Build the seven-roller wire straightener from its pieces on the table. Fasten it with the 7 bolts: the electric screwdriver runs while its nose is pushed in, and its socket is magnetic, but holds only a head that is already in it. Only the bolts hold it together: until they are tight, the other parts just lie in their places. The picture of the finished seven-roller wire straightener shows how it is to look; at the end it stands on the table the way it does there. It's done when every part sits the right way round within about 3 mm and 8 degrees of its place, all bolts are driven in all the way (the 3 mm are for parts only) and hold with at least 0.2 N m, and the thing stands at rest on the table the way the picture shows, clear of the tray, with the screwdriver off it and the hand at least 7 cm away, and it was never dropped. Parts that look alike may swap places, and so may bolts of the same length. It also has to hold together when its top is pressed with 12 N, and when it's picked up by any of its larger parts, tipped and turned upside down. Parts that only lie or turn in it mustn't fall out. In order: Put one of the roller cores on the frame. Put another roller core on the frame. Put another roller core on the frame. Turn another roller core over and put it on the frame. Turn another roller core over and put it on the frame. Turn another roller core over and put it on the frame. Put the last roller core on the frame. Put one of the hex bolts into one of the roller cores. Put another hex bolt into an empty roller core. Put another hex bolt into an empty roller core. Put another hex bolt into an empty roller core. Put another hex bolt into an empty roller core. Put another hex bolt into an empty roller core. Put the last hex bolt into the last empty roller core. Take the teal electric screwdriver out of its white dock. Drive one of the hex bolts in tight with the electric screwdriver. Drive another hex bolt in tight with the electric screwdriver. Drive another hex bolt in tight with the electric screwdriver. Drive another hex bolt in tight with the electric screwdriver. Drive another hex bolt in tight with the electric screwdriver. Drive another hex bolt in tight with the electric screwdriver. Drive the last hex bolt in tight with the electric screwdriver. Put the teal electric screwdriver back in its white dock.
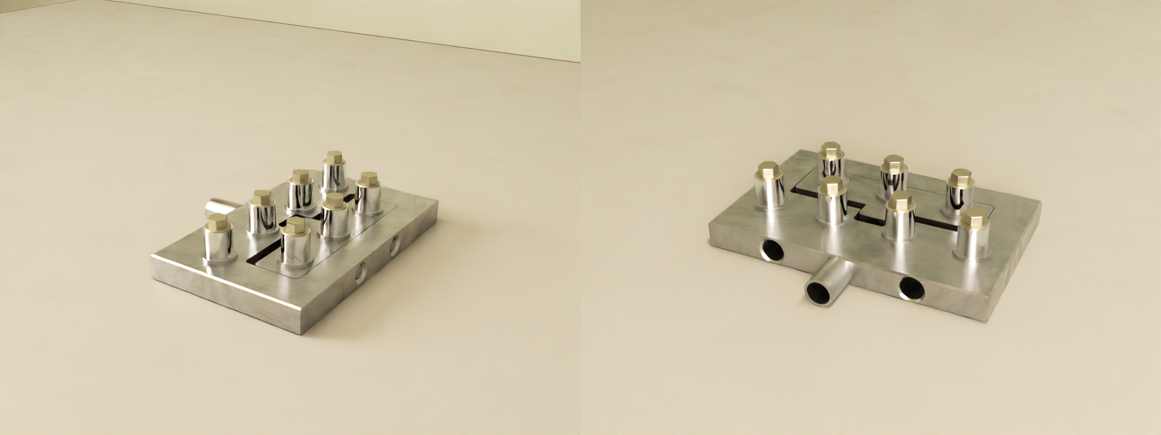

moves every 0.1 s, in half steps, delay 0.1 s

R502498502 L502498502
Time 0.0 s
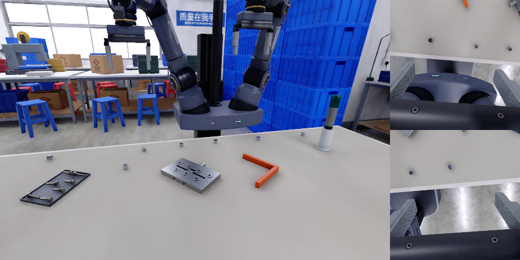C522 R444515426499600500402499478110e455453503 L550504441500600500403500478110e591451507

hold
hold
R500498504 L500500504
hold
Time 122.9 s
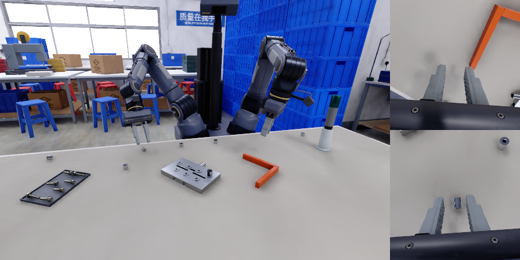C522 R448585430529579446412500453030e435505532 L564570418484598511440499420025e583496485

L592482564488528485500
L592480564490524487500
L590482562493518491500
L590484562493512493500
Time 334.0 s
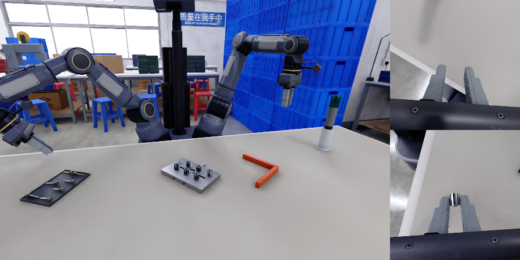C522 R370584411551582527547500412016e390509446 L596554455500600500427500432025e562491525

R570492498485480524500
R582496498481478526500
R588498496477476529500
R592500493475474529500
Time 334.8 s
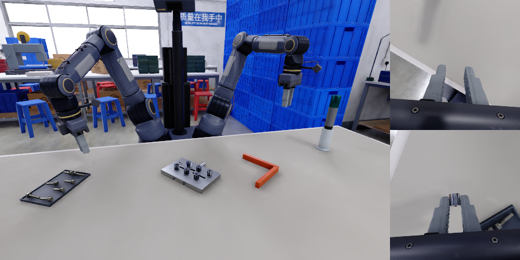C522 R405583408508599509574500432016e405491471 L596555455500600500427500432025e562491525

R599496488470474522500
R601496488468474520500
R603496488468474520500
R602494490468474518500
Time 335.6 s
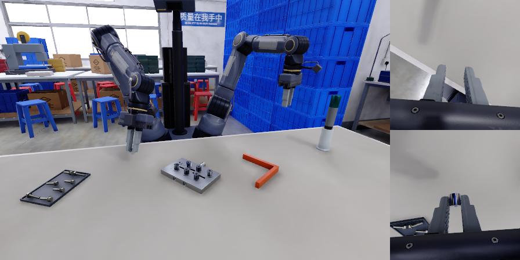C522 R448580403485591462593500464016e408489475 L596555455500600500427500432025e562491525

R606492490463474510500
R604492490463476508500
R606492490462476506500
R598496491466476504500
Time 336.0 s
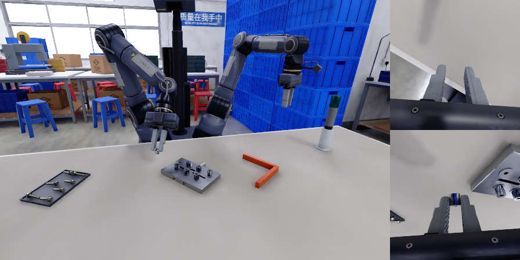C522 R470579401489577437598500482016e416489465 L596555455500600500427500432025e562491526

R582504493470480501500
R560510495478484501500
R540510499484490500500
R520504500492494499500
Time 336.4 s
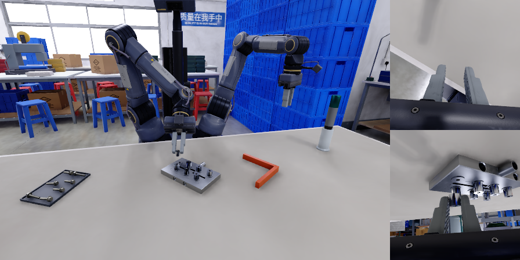C522 R486580400497563423600499495016e430490456 L596555455500600500427500432025e562491526

hold
hold
hold
hold
hold
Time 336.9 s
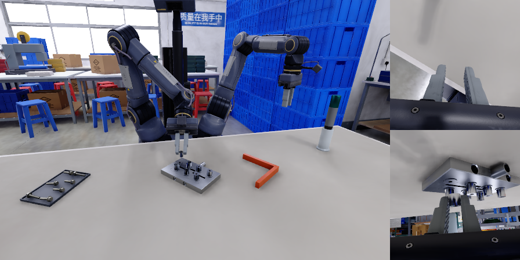C522 R488581400498562421600499497016e433491454 L596555455500600500427499432025e562491525

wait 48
R496506498
R491514495
R491522493
R494522497
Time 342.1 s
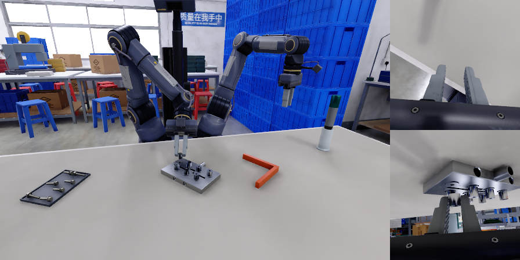C522 R487583399498562421600499497016e433491453 L596555455500600500427499432025e562491525

R496518498
R496510502
R498504502
hold
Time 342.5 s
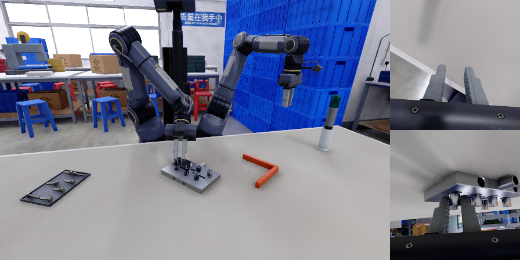C522 R487586399498561421600499497016e435492451 L596555455500600500427499432025e562491525

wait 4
R500500500500500500515
R500500500500500500511
hold
R498500502
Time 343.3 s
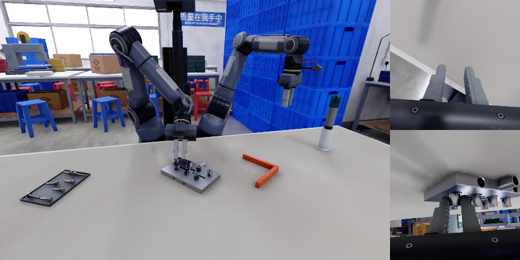C522 R487586399498561421600499497016e435492451 L596555455500600500427499432025e562491525

hold
hold
hold
hold
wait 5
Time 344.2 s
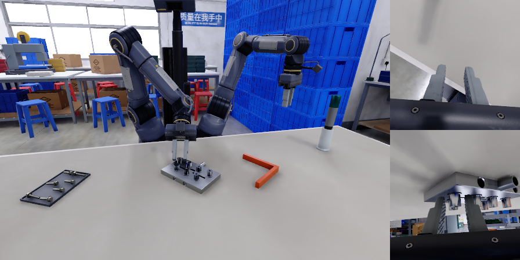C522 R487586399498561421600499497027e435492451 L596555455500600500427499432025e562491525

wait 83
R498490500
R498476500500500500491
R494464501502502500500
R486460502506506499500
R471468497512514501500
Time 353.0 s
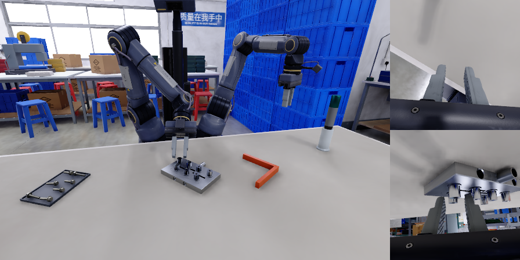C522 R487582399498562421600499497023e432491453 L596555455500600500427499432025e562491525

R459480495520522498500
R443494495530530495500
R427504494535538492500
R419508495539542489500
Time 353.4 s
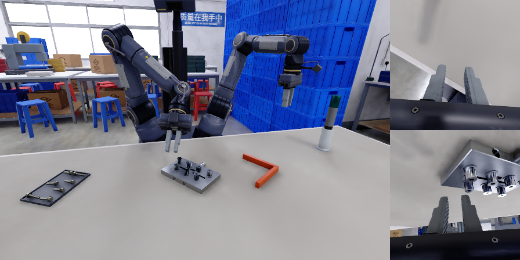C522 R478578397488572432598499482018e425490458 L596555455500600500427499432025e562491525

R413510494543546485500
R413508496544548479500
R413508496542548477500
R417506496537548474500
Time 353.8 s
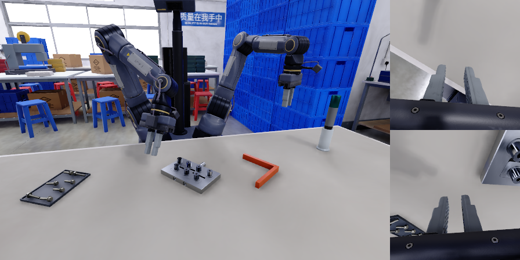C522 R461580396480590462587499451018e417490460 L596555455500600500427499432025e562491525

R419504493535548470500
R420502491533548468500
R420502489532548464500
R424502489528548461500
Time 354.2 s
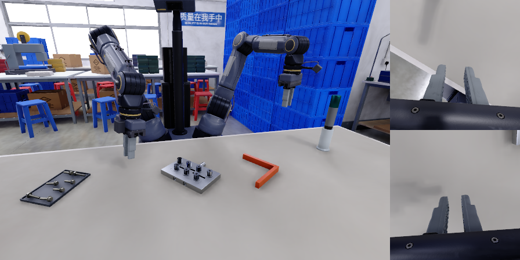C522 R443581394492599492565499424018e411492460 L596555455500600500427499432025e562491525

R424500489523550459500
R428498486519548457500
R427496482515548456500
R427498480511548454500
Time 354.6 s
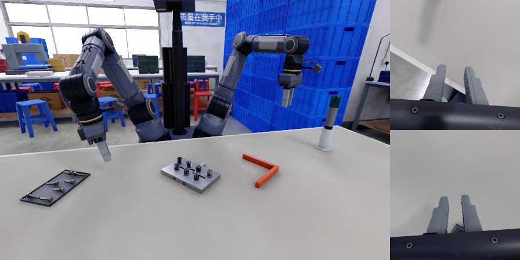C522 R427581391522597508535500406018e406494458 L596555455500600500427499432025e562491526

R425498479509548455500
R433502480505542459500
R444506482500536466500
R460508488499526474500
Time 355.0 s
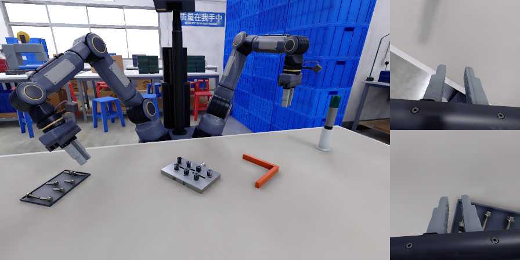C522 R412582386552585501502500400018e399499455 L596555455500600500427499432025e562491526

R475508493498516484500
R488506497499508492500
R496500500
hold
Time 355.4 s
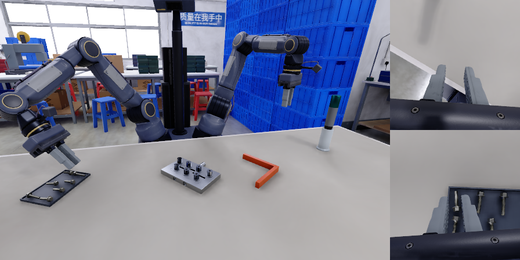C522 R406584384563577493488500401018e395502453 L596555455500600500427500432025e562491525

hold
hold
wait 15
R500500502
R502508502
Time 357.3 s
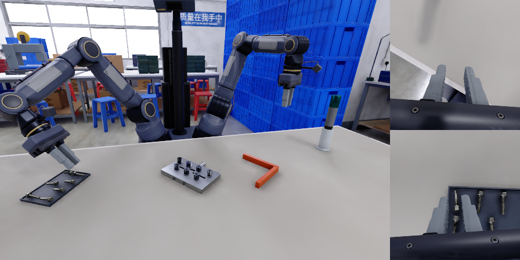C522 R406583384563577493488500401018e395502453 L596555455500600500427500432025e562491525

R502518502500502500500
R502524502
R502526502
R502520500
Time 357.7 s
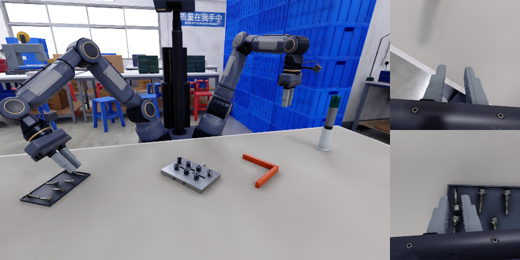C522 R406588384563577493487501401018e394503452 L596555455500600500427500432025e562491525

R500514500
hold
hold
R500498502498500500483
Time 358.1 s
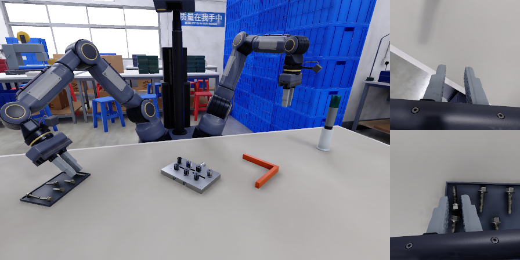C522 R406590384563577492488501401018e394504451 L596554455500600500427500432025e562491526

hold
hold
hold
hold
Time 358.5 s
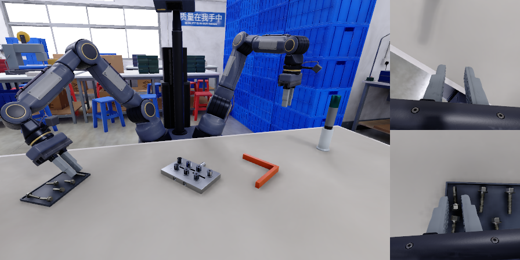C522 R406590384563577492488500401014e394504451 L596555455500600500427500432025e562491525

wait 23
R500492502
R500480502
R504468502500498502500
R512462503500494504500
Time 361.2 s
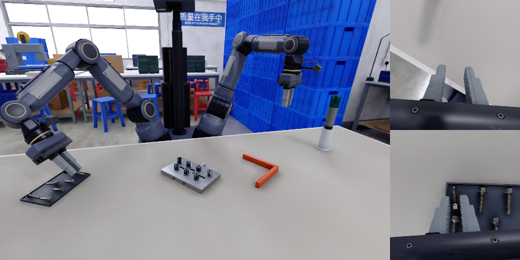C522 R406589384563577492488500401014e394503452 L596555455500600500427500432025e562491526

R525466507501488510500
R539474510502480516500
R558480513501470524500
R575486518498460530500
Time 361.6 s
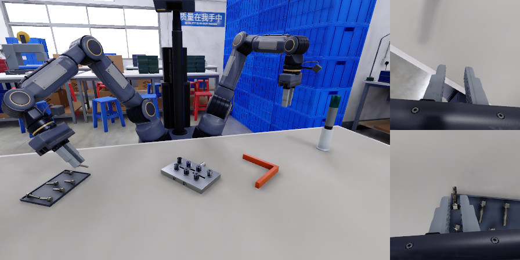C522 R411582385558581497496500400014e397500454 L596554455500600500427500432025e562491525

R589486520494454537500
R595488519490450539500
R597488517488450540500
R600486515485448540500
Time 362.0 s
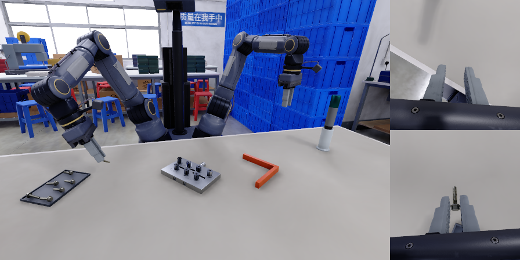C522 R428580388535593509527500404014e404496456 L596555455500600500427500432025e562491526

R598484513480450537500
R596484509476450535500
R596486509473450531500
R600486511471448530500
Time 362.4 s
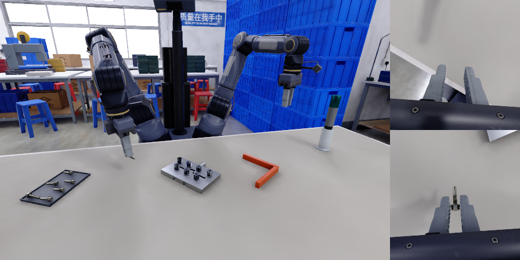C522 R449577390505600503560500420014e412494455 L596555455500600500427500432025e562491526

R602486512469448526500
R606486510465448524500
R597492507466454518500
R583498506471460513500
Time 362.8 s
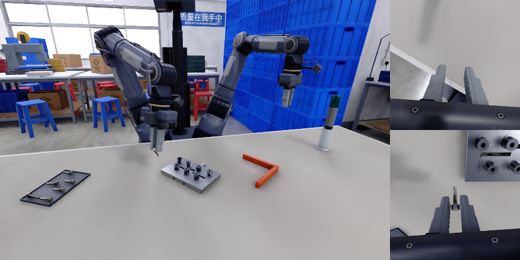C522 R472574392488597479585499448014e422492453 L596555455500600500427500432025e562491526

R561504505479470509500
R539506504485480506500
R520504500490490501500
R506502501496496500500
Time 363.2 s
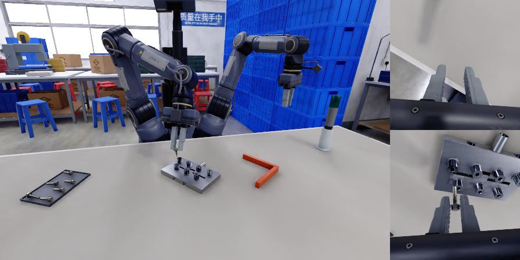C522 R486574393487591461595500469014e429492452 L596555455500600500427500432025e562491526

hold
hold
hold
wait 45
R498500496
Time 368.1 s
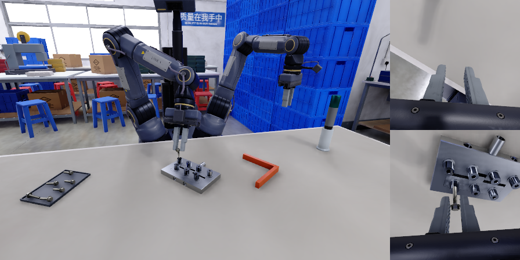C522 R487575393488590459596499471014e429492451 L596555455500600500427499432025e562491526

R495502491
R493502489
R493502489
R493502491
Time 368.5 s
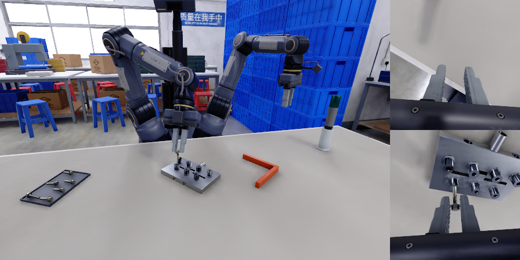C522 R486575391488590459596499471014e429493451 L596555455500600500427499432025e562491526

R493504491
R495504491
R497506492498500500500
R497506494
